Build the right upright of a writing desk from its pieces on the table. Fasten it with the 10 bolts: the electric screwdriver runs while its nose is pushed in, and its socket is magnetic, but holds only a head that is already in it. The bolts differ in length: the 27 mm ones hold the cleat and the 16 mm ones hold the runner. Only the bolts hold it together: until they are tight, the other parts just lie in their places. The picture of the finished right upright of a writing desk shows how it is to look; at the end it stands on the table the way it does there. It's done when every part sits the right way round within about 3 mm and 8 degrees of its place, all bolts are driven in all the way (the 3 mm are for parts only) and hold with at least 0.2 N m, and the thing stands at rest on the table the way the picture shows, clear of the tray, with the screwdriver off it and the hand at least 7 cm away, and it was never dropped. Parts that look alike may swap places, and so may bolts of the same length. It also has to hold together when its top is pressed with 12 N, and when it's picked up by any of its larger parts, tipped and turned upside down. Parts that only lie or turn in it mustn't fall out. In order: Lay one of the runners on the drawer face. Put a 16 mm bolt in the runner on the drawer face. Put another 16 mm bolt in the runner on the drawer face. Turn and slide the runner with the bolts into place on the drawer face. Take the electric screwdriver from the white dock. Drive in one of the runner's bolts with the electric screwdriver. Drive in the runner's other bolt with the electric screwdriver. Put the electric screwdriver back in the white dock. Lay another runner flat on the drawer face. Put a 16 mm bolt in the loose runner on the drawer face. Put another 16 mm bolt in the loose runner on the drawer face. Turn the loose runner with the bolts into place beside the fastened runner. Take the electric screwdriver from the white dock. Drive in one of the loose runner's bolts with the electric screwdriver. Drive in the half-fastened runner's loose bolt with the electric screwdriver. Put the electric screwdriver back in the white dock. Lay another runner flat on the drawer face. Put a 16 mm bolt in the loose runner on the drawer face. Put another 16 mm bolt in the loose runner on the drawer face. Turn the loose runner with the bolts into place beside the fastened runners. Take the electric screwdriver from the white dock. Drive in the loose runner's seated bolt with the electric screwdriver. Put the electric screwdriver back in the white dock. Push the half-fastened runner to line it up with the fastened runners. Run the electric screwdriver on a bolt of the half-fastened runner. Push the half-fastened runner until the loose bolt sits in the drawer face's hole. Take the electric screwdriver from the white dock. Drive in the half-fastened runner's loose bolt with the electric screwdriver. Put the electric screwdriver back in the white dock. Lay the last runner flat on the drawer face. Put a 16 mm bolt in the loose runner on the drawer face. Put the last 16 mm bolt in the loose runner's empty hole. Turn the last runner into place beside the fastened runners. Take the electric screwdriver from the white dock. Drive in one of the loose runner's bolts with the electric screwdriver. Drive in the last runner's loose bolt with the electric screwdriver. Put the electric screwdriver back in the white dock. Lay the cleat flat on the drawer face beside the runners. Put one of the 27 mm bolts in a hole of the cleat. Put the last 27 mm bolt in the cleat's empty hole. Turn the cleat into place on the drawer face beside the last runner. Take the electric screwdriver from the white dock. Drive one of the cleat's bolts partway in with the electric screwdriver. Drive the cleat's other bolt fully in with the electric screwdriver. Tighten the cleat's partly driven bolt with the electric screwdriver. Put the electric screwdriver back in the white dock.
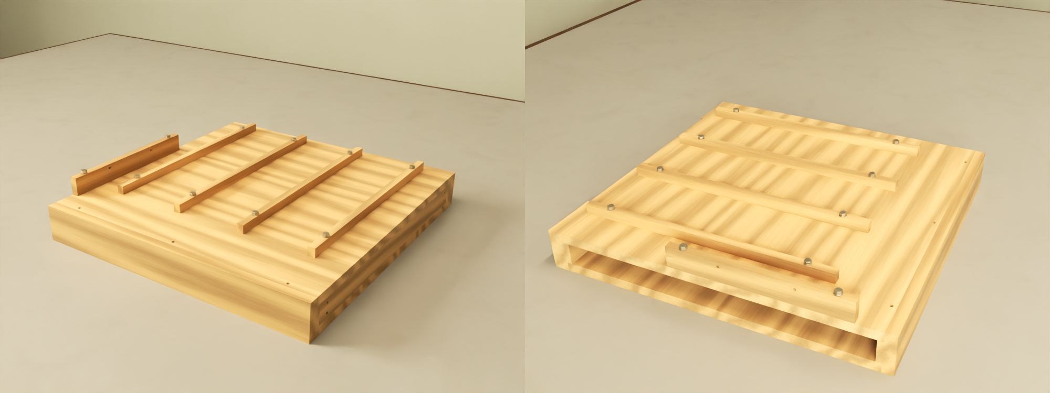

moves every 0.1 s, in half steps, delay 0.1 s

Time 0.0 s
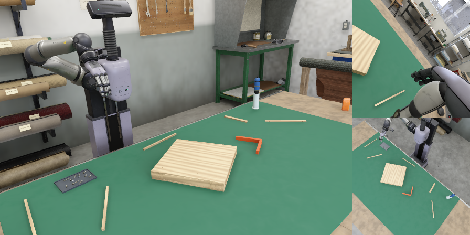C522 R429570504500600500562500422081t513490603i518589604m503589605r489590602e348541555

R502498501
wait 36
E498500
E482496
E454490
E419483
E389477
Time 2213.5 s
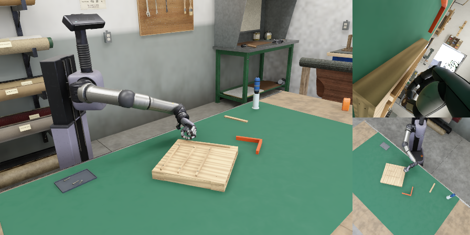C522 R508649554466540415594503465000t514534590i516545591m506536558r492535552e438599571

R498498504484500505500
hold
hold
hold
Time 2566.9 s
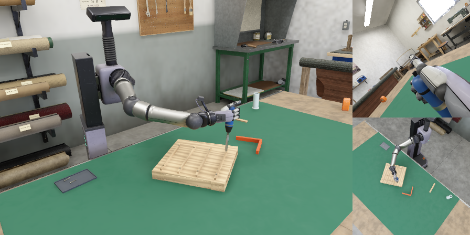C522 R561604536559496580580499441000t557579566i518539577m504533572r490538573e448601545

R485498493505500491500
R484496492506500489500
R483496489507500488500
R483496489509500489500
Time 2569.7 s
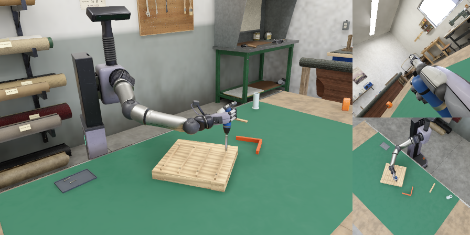C522 R557604534558486580580495441000t557579566i518539577m504533572r490538572e447605545

hold
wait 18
R500504503
hold
R499506502
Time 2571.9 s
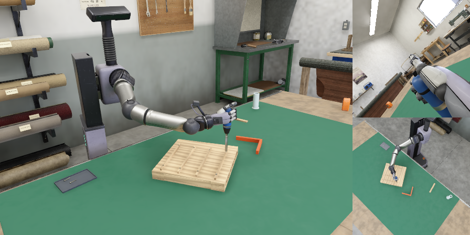C522 R557604534558486580580495440000t557579566i518539577m504533572r490538573e447605545

hold
hold
hold
hold
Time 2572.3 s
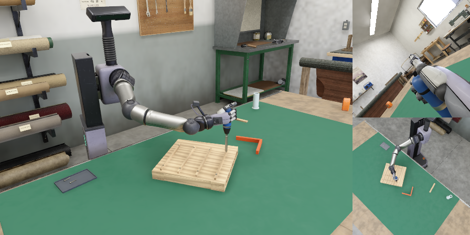C522 R557604534558486580580495441000t557579566i518539577m504533572r490538573e447605545

hold
hold
hold
hold
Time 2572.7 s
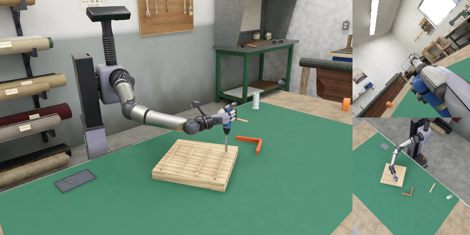C522 R557604534558486580580495441000t557579566i518539577m504533572r490538573e447605545

hold
hold
hold
hold
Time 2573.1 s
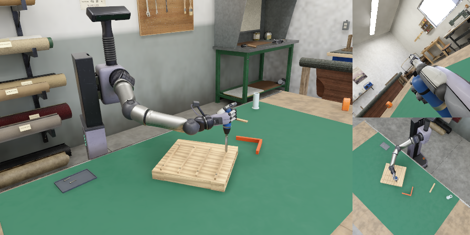C522 R557604534558486580580495441000t557579566i518539577m504533572r490538573e447605545

hold
hold
hold
hold
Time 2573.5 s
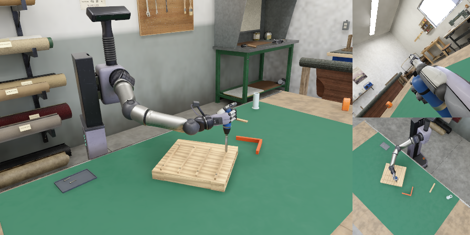C522 R557604534558486580580495441000t557579566i518539577m504533572r490538573e447605545

hold
hold
hold
hold
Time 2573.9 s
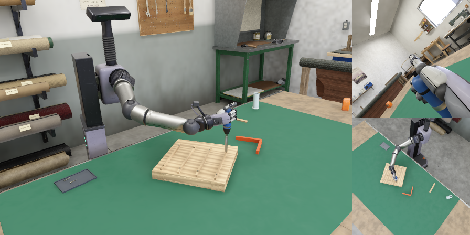C522 R557604534558486580580495441000t557579566i518539577m504533572r490538573e447605545

hold
hold
hold
hold
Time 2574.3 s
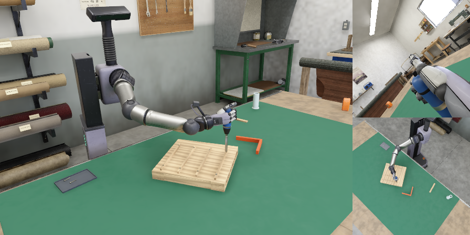C522 R557604534558486580580495441000t557579566i518539577m504533572r490538573e447605545

R500504503
hold
hold
R500504500
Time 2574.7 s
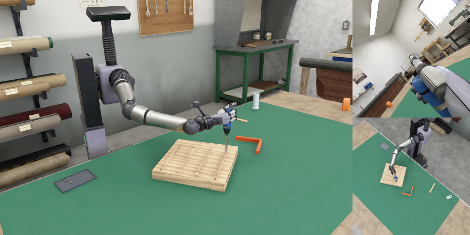C522 R557604534558486580580495441000t557579566i518539577m504533572r490538573e447605545

hold
hold
hold
hold
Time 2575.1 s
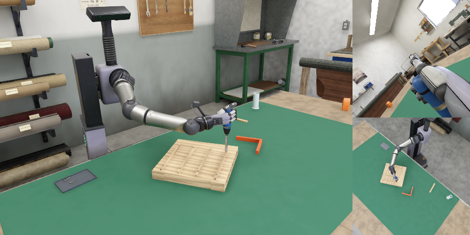C522 R557604534558486580580495441000t557579566i518539577m504533572r490538573e447605545

hold
hold
hold
hold
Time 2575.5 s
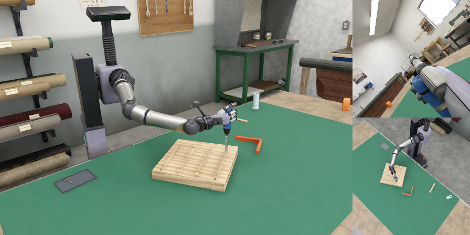C522 R557605534558486580580495441000t557579566i518539577m504533572r490538573e447605545

hold
hold
hold
hold
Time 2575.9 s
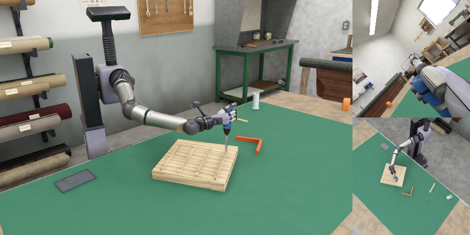C522 R557605534558486580580495441000t557579566i518539577m504533572r490538573e447605545

hold
hold
hold
hold
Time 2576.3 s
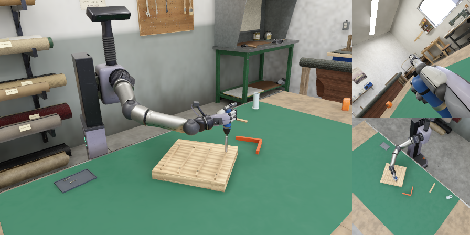C522 R557605534558486580580495440000t557579566i518539577m504533572r490538573e447605545

hold
hold
hold
Ri500499497m500500497r500499497
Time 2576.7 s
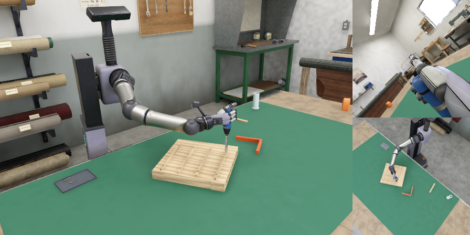C522 R557605534558486580580495440000t557579566i518539577m504533572r490538573e447605545

Ri500498496m500500496
Ri500498495m500499495r500499496
hold
Ri500497493m500499491r500498494
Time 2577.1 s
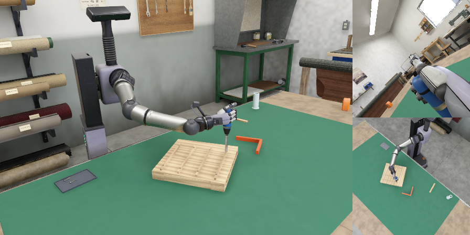C522 R557605534558486580580495440000t557579566i518539577m504533573r490537573e447605545

hold
hold
hold
R499502502500500500500
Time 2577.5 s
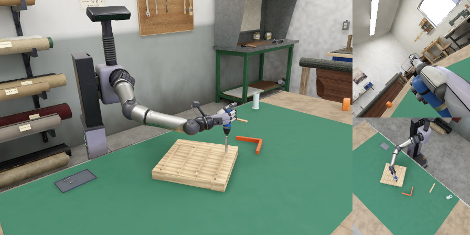C522 R557604534558486580580495441000t558579566i518538576m504532571r490536572e447605545

hold
R499504502
R499506502
hold
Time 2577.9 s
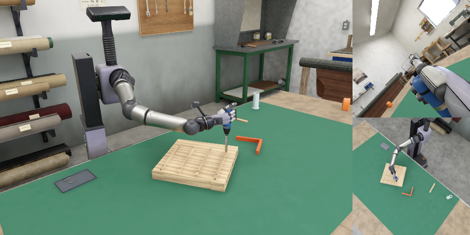C522 R557604534558486580580495441000t558579566i518538576m504532571r490536572e447605545

hold
hold
hold
hold
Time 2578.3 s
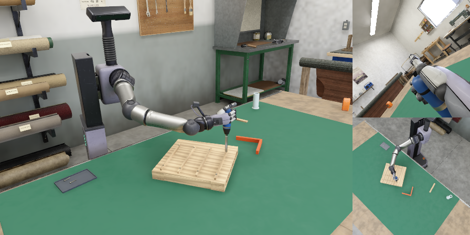C522 R557605534558486580580495441000t558579566i518538576m504532571r490536572e447605545

hold
R500504500
hold
hold
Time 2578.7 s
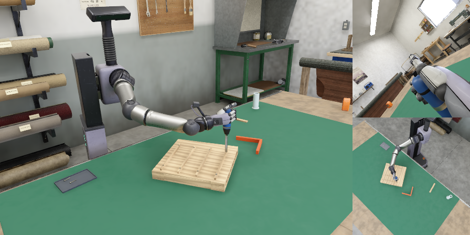C522 R557605534558486580580495441000t558579566i518538576m504532571r490536572e447605545

R500506500
hold
hold
hold
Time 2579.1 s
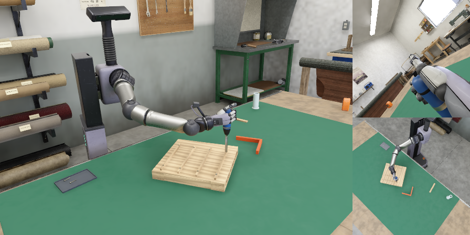C522 R557605534558486580580495441000t558579566i518538576m504532571r490536572e447605546

hold
hold
hold
hold
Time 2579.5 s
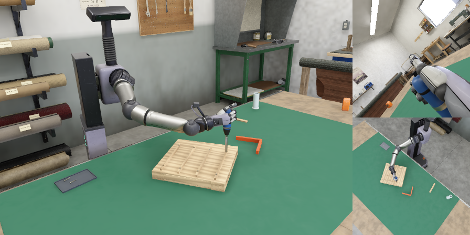C522 R557605534558486580580495441000t558579566i518538576m504532571r490536572e447605546

hold
hold
R499504502
hold
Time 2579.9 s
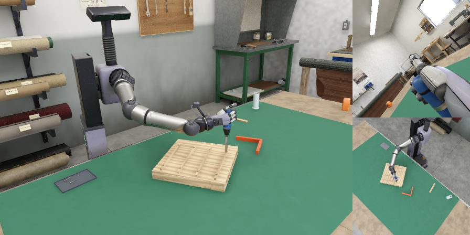C522 R557605534558486580580495441000t558579566i518538576m504532571r490536572e447605546

hold
Ri500498494m500500492r500499495
R500504500i500498493r500499494
hold
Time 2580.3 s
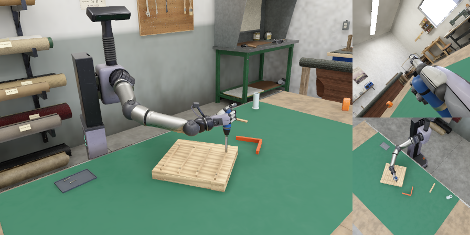C522 R557605534558486580581495441000t558579566i518538576m504531571r490536571e447605546

hold
hold
hold
hold
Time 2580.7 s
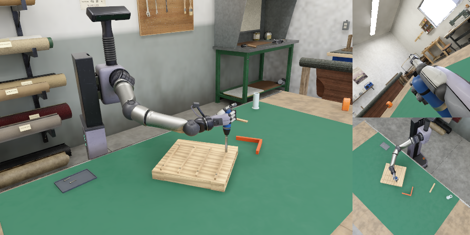C522 R557605534558486580580495441000t558579566i518537575m504531571r491536571e447606546

R500498500
R500488500
R500476500e500480500
R499474502
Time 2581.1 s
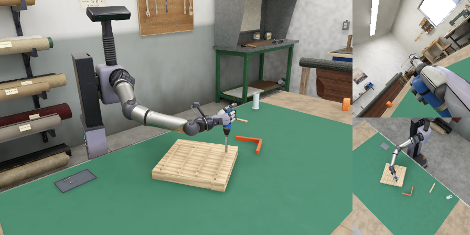C522 R557605534558486580580495441000t558579566i518537575m504531571r491536571e447605545

hold
Rm500500492
hold
Rr500499494
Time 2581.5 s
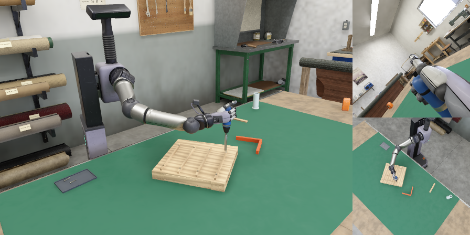C522 R557602534558485580580495440000t557579566i518537575m504531570r491535571e446603545

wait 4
Ri500498494r500499495
Ri500499495m500500493
Rr500499496
Rm500501494
hold
hold
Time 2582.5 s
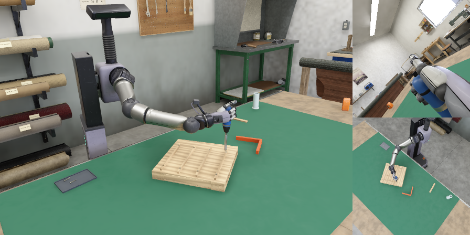C522 R557602534558485580580495441000t557579566i518537575m504531571r491535571e446603545

Ri500499495
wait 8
R497486503
R499472504
R499450504
R502430504
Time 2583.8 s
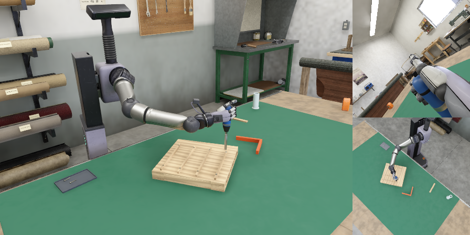C522 R557601534558485580580495440000t557579566i518537576m504531571r491535571e446603545

R502422504
R500428503
R497446503
hold
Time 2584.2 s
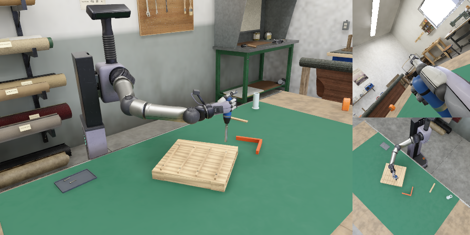C522 R557590534558485580580495441000t557579566i518537576m504531571r491535571e445599544

hold
hold
hold
hold
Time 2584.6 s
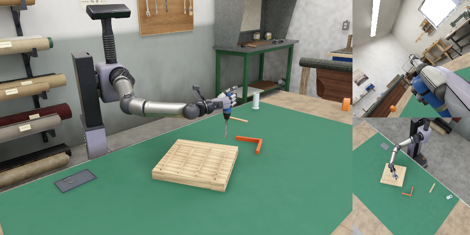C522 R557587534558485580580495441000t557579566i518537576m504531571r491535571e445598544

hold
B501500500
B506502500
R500496503 B513505500
B521508500
B528510500
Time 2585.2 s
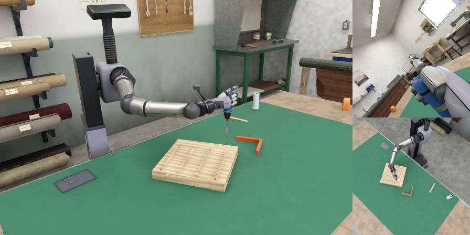C522 R559587535558485580580495440000t557579566i518537576m504531571r491535571e447598546

B535512500
B541514501
B547516501
B552518500
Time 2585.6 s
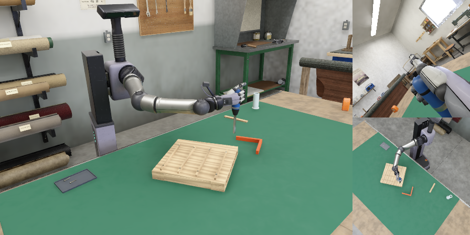C522 R570587546558485580580495441000t557579566i518537576m504531571r491535571e458598556

B556520500
B560522500
B563523501
B565523501
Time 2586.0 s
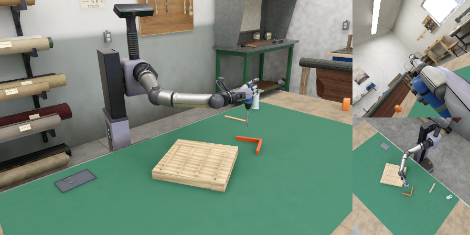C522 R589587564558485580580495441000t557579566i518537576m504531571r491535571e477598574

B567523500
B568524500
B567524501
B566523501
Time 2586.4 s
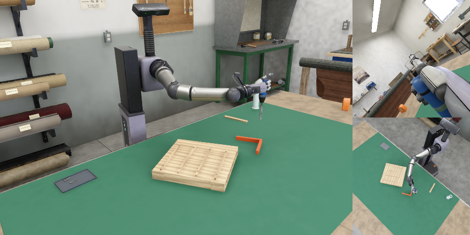C522 R612587585558485580580495441000t557579566i518537576m504531571r491535571e499598595

B565523500
B562522500
B558521500
B554519501
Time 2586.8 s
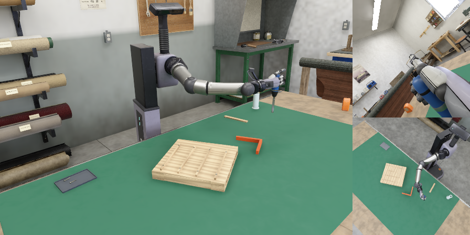C522 R633587607558485580580495441000t557579566i518537576m504531571r491535571e521598616

B550517501
B544515500
B538514500
B532512500
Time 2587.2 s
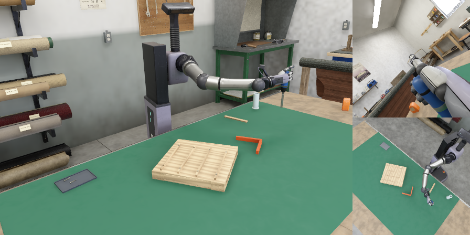C522 R651587623558485580581495441000t557579566i518537576m504531571r491535571e538598632

B525509500
B518506500
B511503500
hold
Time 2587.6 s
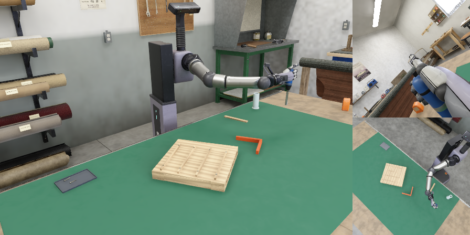C522 R659587632558486580581495441000t557579566i518537576m504531571r491535571e547598641

hold
hold
hold
hold
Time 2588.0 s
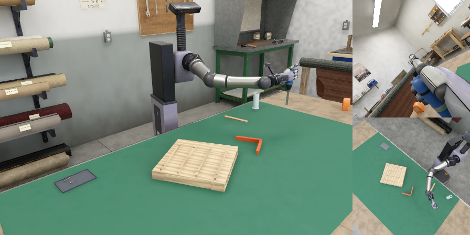C522 R660587632558485580581495441000t557579566i518537576m504531571r491535571e548598641

hold
hold
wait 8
R493496515500496500500
R486496535500490500500
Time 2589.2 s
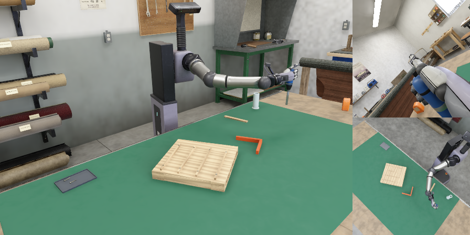C522 R660587632558485580581495441000t557579566i518537576m504531571r491535571e547598641

R474498567500478500500
R461496595500468500500
R453496614500462500500
R450496624498458499500
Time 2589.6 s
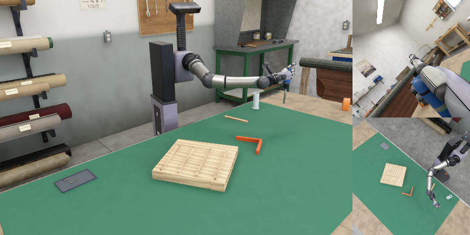C522 R656587640550485585586495449000t557579566i518537576m504531571r491535571e544599641

R447496627498456499500
R446498629498456499500
R443498629500454500500
R440500630500454500500
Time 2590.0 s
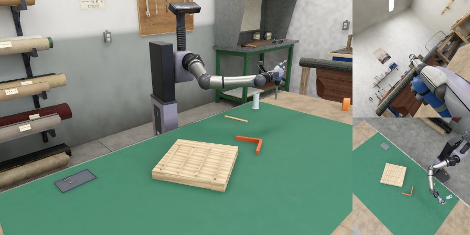C522 R648586660530484594595495469000t557579566i518537576m504531571r491535571e539600640

R441498632500454500500
R443498632498454499500
R446496632498456499500
R449496629498456499500
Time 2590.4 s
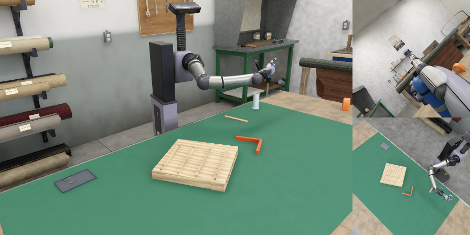C522 R638587680506484598600495493000t557579566i518537576m504531571r491535571e538601640

R453498617500460500500
R460498599500466500500
R468498574498474499500
R476498555498482499500
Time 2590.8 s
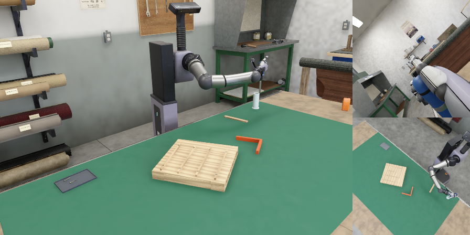C522 R630586699485483597599494515000t557579566i518537576m504531571r491535571e540600640

R482498537498488499500
hold
hold
hold
